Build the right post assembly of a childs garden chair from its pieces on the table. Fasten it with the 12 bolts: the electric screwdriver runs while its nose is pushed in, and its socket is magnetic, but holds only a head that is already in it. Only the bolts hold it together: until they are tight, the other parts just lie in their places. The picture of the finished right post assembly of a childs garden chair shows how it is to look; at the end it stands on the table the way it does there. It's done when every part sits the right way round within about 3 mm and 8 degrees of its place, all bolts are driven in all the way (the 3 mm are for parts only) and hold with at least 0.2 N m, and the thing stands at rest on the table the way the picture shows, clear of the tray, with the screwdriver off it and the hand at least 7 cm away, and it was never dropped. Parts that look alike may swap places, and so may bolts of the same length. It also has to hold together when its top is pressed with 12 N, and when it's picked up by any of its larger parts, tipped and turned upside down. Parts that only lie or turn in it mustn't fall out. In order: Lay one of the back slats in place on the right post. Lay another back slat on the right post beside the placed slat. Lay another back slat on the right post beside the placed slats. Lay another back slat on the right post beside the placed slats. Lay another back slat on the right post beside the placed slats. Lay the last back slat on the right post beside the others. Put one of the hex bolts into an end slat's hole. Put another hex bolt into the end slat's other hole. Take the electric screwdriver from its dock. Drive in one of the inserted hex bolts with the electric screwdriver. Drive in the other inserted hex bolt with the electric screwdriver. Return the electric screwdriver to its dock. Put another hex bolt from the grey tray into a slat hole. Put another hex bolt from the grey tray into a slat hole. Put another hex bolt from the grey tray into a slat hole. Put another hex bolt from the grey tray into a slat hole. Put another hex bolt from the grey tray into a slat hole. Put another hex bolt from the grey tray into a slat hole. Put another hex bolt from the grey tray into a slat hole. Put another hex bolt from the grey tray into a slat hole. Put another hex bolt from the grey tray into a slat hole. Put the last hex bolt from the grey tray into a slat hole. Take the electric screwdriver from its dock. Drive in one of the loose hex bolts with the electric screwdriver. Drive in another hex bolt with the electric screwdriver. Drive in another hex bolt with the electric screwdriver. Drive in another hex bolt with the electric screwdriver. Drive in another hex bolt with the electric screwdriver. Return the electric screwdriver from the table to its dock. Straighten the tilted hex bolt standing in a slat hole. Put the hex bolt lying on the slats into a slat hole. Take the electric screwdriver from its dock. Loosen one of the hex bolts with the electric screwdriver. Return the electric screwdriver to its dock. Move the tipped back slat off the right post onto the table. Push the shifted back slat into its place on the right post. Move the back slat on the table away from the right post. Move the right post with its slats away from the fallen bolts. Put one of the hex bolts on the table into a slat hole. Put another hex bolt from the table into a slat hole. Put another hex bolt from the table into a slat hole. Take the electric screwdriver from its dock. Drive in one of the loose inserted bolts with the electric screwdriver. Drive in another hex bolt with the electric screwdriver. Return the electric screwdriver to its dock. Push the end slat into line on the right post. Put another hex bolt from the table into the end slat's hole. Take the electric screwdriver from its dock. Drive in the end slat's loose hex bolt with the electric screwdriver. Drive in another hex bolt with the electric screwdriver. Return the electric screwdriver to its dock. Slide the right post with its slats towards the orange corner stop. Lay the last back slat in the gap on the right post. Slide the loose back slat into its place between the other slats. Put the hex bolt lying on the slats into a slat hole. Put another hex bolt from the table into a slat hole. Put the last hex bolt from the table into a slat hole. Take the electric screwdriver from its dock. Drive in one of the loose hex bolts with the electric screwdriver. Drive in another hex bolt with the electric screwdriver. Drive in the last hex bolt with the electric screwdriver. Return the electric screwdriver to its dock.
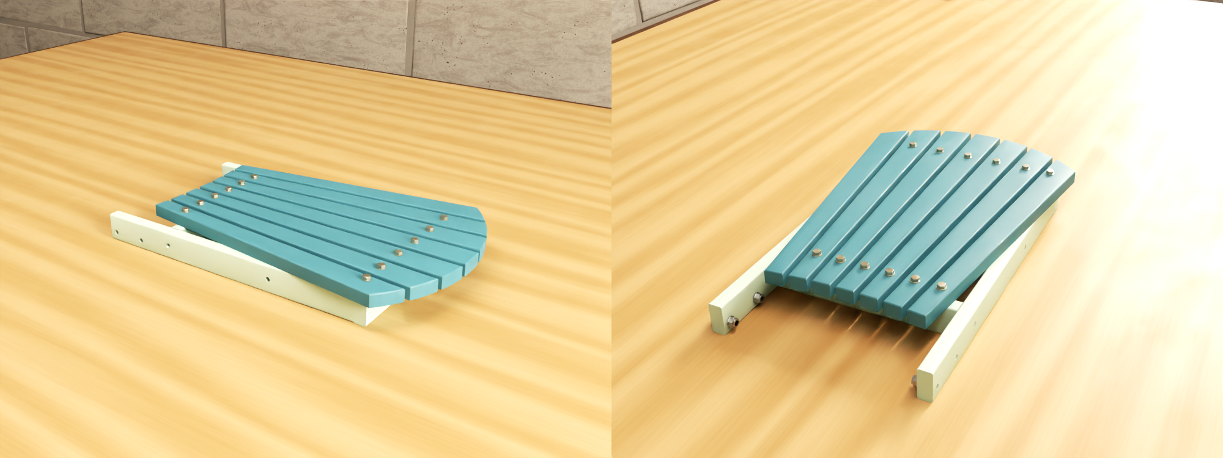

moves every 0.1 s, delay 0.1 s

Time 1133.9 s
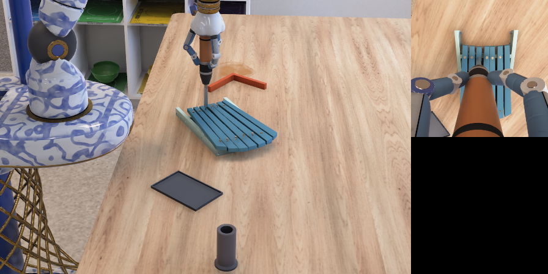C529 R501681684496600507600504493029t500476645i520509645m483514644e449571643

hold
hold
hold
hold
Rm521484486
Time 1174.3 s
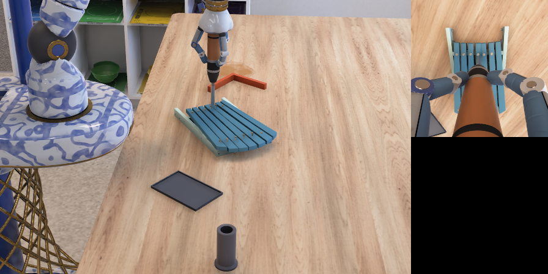C529 R507680685496600506600504493029t500476645i520508645m484514644e451573645

Ri476488485
Rm521485486
hold
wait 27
Ri476487485
hold
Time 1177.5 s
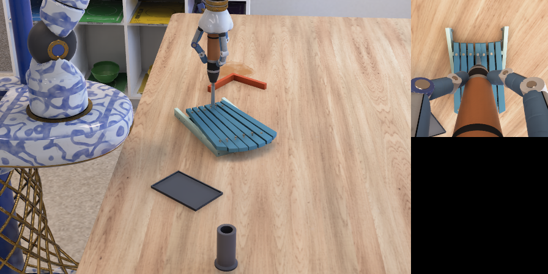C529 R507680685496600506600504493029t500476645i520508645m484514644e451573644

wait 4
R500498500
R500497500
R500496499500499500500
R498495498
R497495498500499499500
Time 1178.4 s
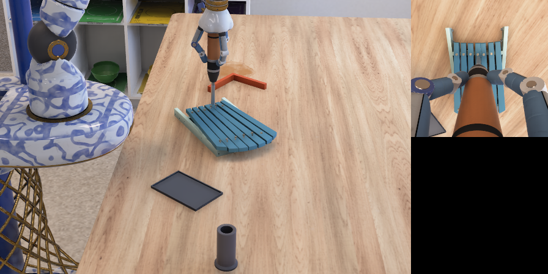C529 R507680685496600506600504494029t500476645i520508645m484514644e451573644

Ri476488485
R499498500500499500500
Rt500520490
hold
hold
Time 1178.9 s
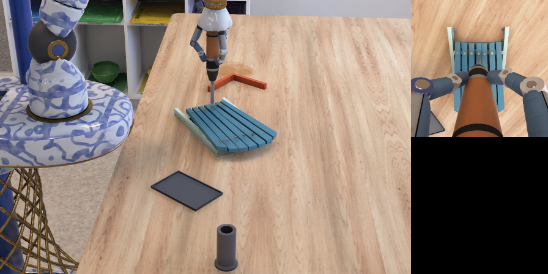C529 R506679684497600506600504495029t500476645i520508645m484514644e450572644

hold
hold
hold
hold
hold
hold
hold
hold
hold
Rm521484485
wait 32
R499500502
R498502504
R497503505
R498502503
R499501502
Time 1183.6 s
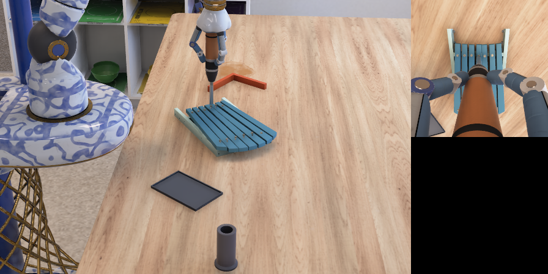C529 R505680686496600506600504495029t500476645i520508645m484514644e450573645

R500501500
R500501500t499520491
Rt499520491
Rt499520491
hold
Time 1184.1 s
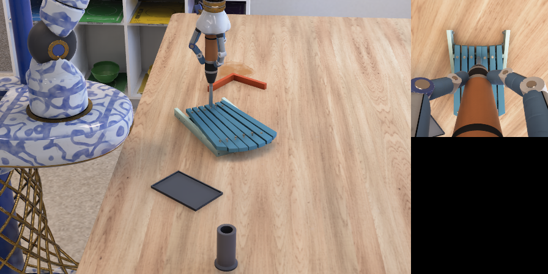C529 R505681686497600506600504495029t500476646i520508645m484514644e451573645

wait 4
R500499500
R500501500
R500504500t499520491
R499505499t499520491
R499506499
R499507500
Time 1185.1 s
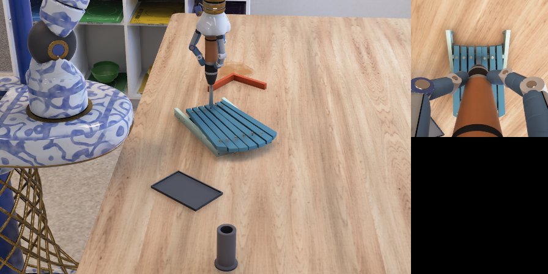C529 R505683686497600506600503495029t500476646i520508645m484514644e451573645

R500505500t499520491
R500503500t499520491
R500504499t499520491
R499506499t499520491
Rt499520491
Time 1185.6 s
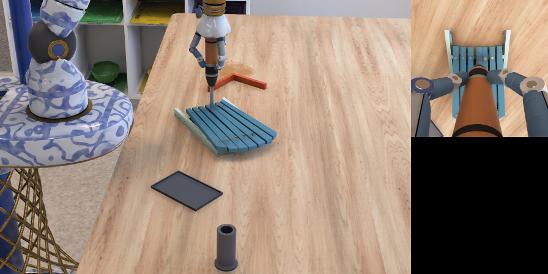C529 R505684686497600506600503495029t500476646i520508645m485515644e452574646

R499506500t499519491
Rt499519491
R499506500t499519491
Rt499520491
Rt499519491m520483486
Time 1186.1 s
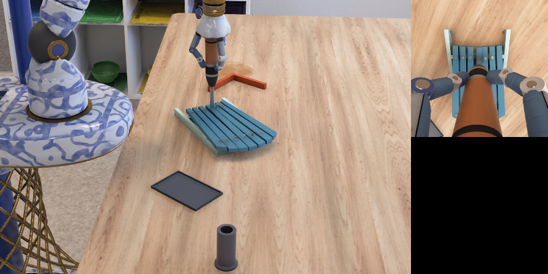C529 R505684686498600506600503495029t500476645i520508645m485515644e452574646

Rt499519491
Rt499520491
Rt499520491i475489486
R499507500t499519491
R499509500t499520491
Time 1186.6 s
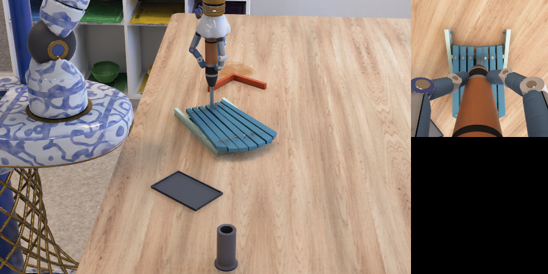C529 R505684686497600506600503495029t500476646i520508645m485515644e452574646

R499511500t500520490i475489485m519483487
R499513500
hold
R500513500
R499514500
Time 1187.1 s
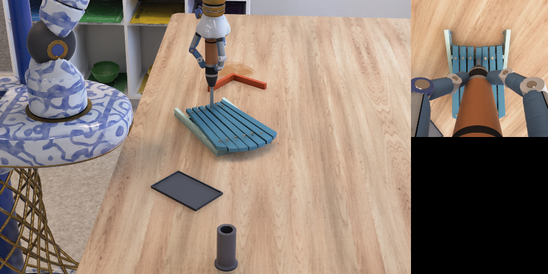C529 R505684686497600506600503495028t500476645i520508644m484514644e452574646

hold
Rt500521490
hold
hold
hold
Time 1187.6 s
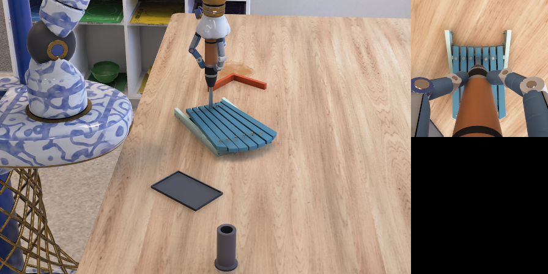C529 R505685686497600506600503495028t500476645i520508644m484514643e452574646

R500514500
hold
hold
hold
hold
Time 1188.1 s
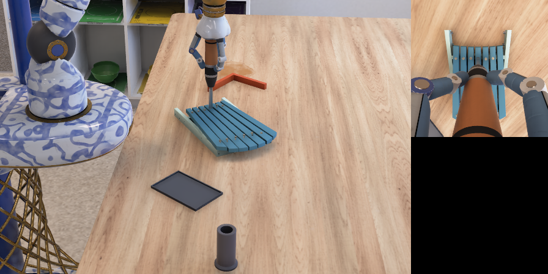C529 R505685686497600506600504495028t500476645i520508644m484514643e453574646

R499514500
hold
hold
hold
R500514500
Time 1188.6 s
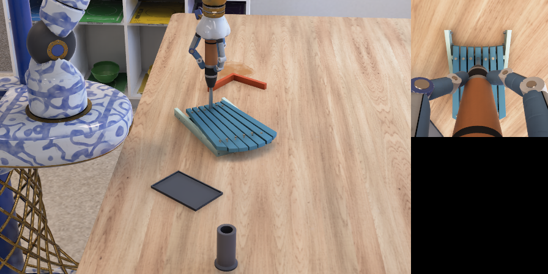C529 R505685686497600506600503495028t500476645i520508644m484514643e453574646

hold
hold
R499514500
hold
hold
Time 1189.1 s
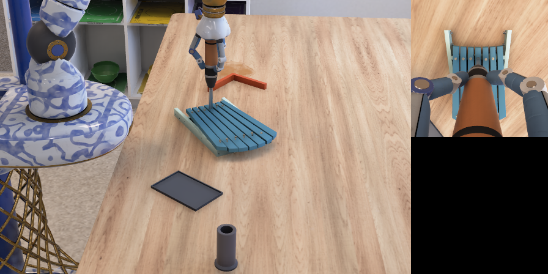C529 R505685686497600506600503495028t500476645i520508644m484514643e453574646

R500514500
hold
hold
hold
hold
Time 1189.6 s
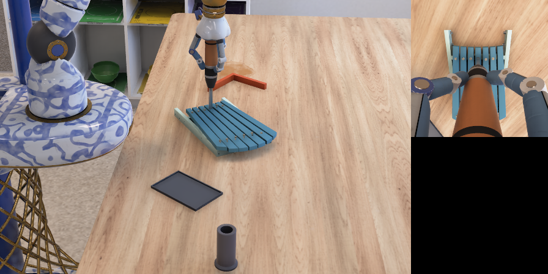C529 R505685686497600506600503495028t500476645i520508644m484514643e453575646

hold
hold
Ri475490486
Rm518483488
R500514500
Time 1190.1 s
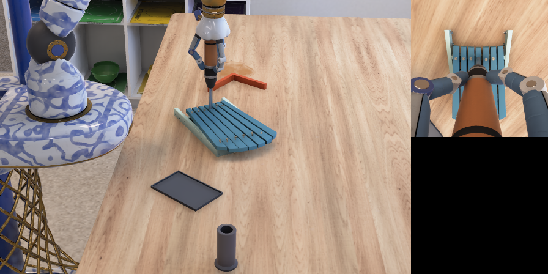C529 R505685686497600506600503495029t500475645i520507644m485514643e453574646

hold
hold
hold
hold
R501515499
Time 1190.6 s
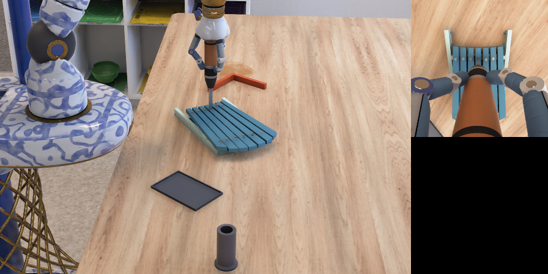C529 R505685686497600506600503495029t500476645i520507644m484514643e453574646

hold
hold
hold
hold
hold
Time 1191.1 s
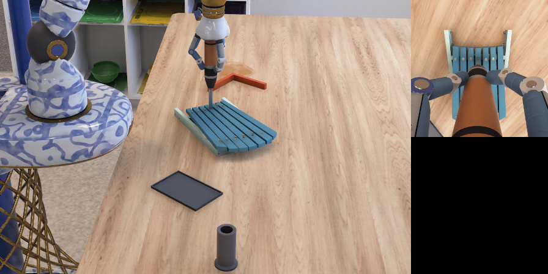C529 R505685686497600506600503495029t500475645i520507644m484514643e453574646

hold
hold
hold
hold
hold
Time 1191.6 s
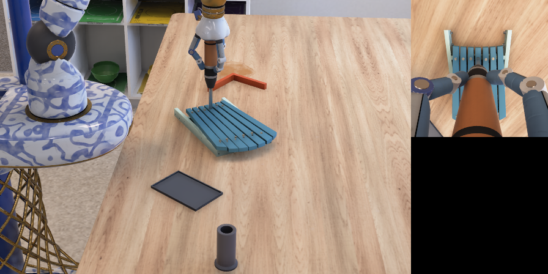C529 R505685686497600506600503495029t500475645i520507644m484514643e453574646

hold
R500510500
R500504499
R498501495504500499500
R494499488510500495500
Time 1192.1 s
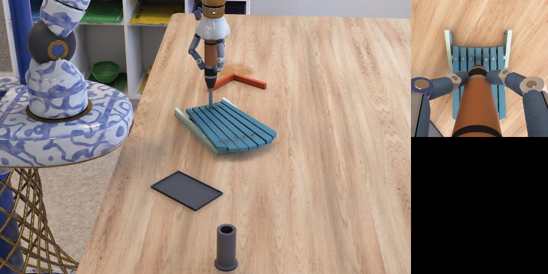C529 R505685686497600506600503495029t500475645i520507644m484514644e452574646

R490500482513500493500
R488502478514500493500i475489485m519484487
R489504480515500492500i474489484
R489505481514501492500i473488483
R493504484510501494500i472490483m516482489
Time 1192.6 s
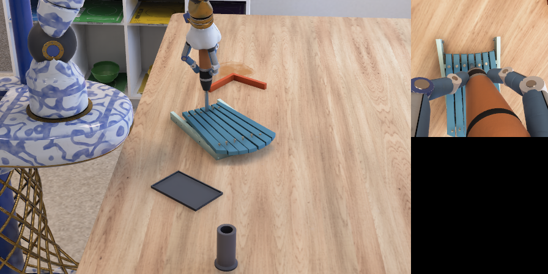C529 R501685679508596528600493495029t500476645i523506646m488516642e446568634

R498505489i471492484
R502503494m511481490
R502499496
R506494501499500500500
R510490509494500503500i470492484m513482490
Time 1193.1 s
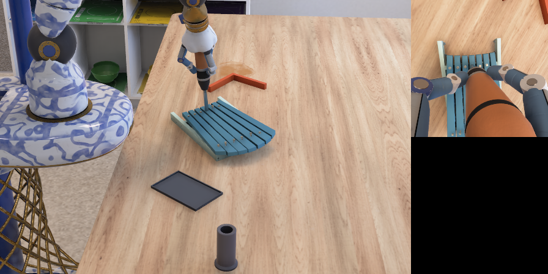C529 R500683677509594532600493494030t500475645i525505646m489516642e443567630

R516490514489500505500m514482489
R518490517487500506500i474489485m519483487
R520492517487501506500i476488485m521484485
R520494516487501506500i478486485m522485484
R514495511490500505500m523485484
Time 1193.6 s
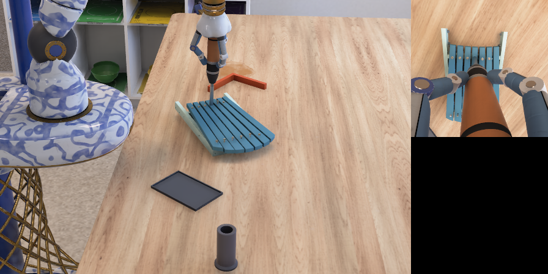C529 R508680685498599510600502495029t500475645i521507645m485515644e452573642

R506497505i479487486
hold
Ri478487487m522485484
Rt499521490i478487487
Rt499521490m522486484
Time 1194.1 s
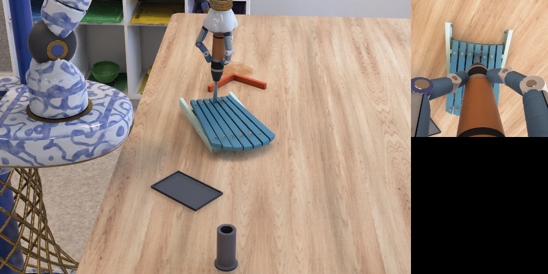C529 R510680686496600507600504495029t500475645i522506645m487516644e454574644

Rt499521490i479487487
Rt499521490
Rt499521490i478487487
Rt499521490
Rt499521490
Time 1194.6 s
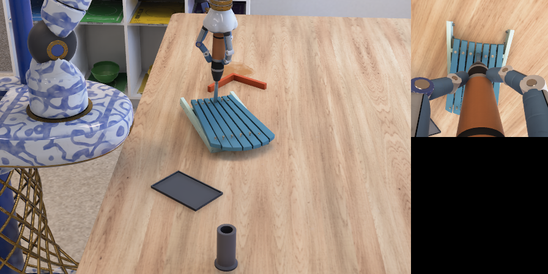C529 R510680686497600507600504495029t500476645i523505645m488517644e453574644

Rt499521490m520485484
Rt499521490
Rt499521490i478487488
Rt499521490
Rt499521490
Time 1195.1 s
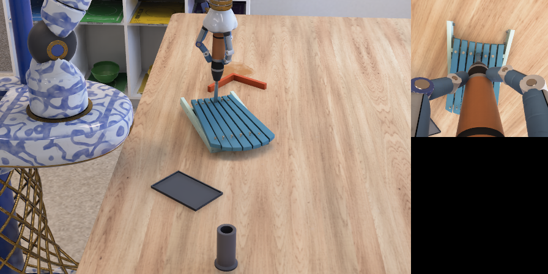C529 R510680686497600507600504495030t500476645i523505645m489517643e453574644

Rt499521490
Rt499521490
Rt499521490
Rt499521490
Rt499521490
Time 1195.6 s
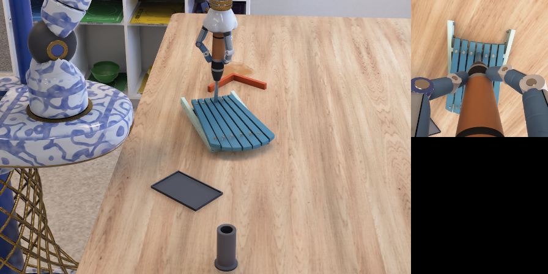C529 R510680686497600507600504495030t500476645i524504645m490517643e453574644

Rt499521490
Rt499521490
Rt499521490i477489488m518484485
Rt499521490
Rt498521490
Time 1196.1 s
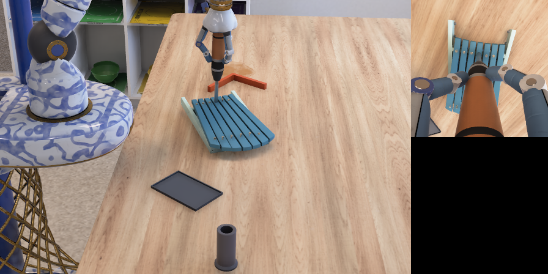C529 R510680686497600506600504495030t500476645i524504645m490517642e453574644

Rt498521490
Rt498521490m518483485
Rt498521490
Rt498521490
Rt498521490
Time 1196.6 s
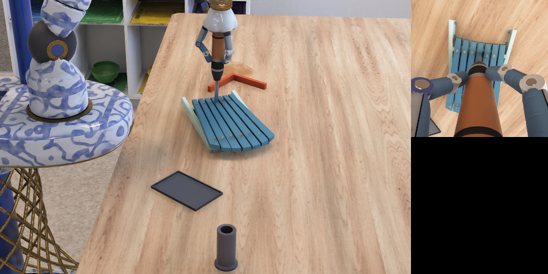C529 R510680686497600506600504495030t500475645i524504645m491517642e453574644

Rt498521490i478489489
Rt498522490
Rt498522489i478490489
Rt498522489m517483485
Rt498522489
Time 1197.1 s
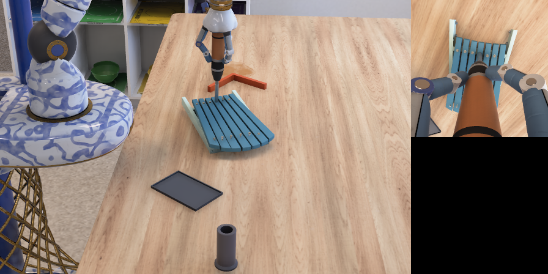C529 R510680686497600506600504495030t500475646i524503645m491517642e453574644

Rt498522489
Rt498522489
Rt498522489i478491490
Rt498522489m517482485
Rt498522489
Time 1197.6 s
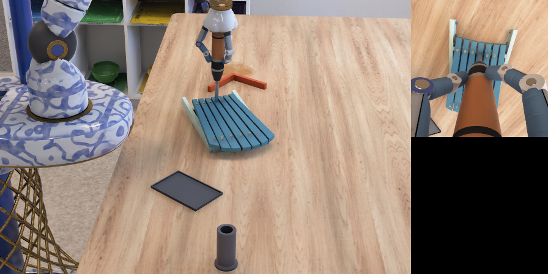C529 R510680686496600506600504495030t500475646i525503645m491517642e454574644

Rt498522489
Rt498522489
Rt498522489
Rt498522489
Rt498522489
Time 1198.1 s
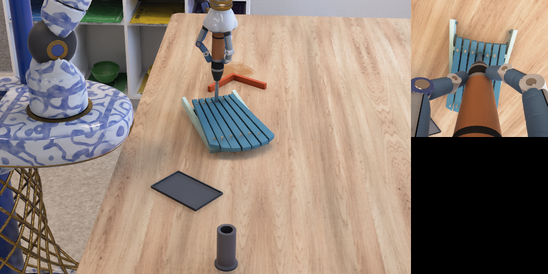C529 R510680686496600506600504495030t500475646i525503645m491517642e454574644

Rt498522489
Rt498522489
Rt498523489i478492491m517481485
Rt498523489
Rt498523488
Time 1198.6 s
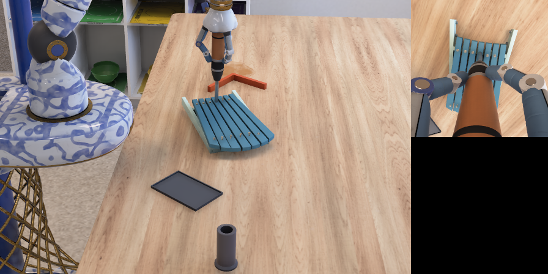C529 R510680686496600506600504495030t500475646i525503645m491517642e454574644

Rt498523488
Rt498523488
Rt498523488
Rt498523488
Rt498523488
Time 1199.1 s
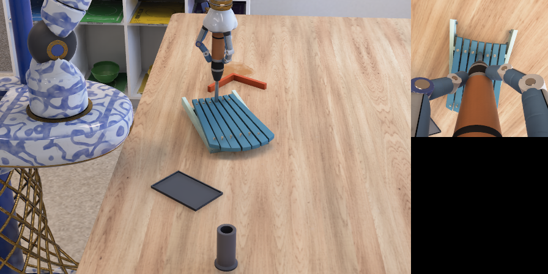C529 R510680686496600506600504495030t500476645i525503646m491517642e454574644

Rt498523488i478493490
Rt498523488m517480484
Rt498523488
Rt498523488
Rt498523488
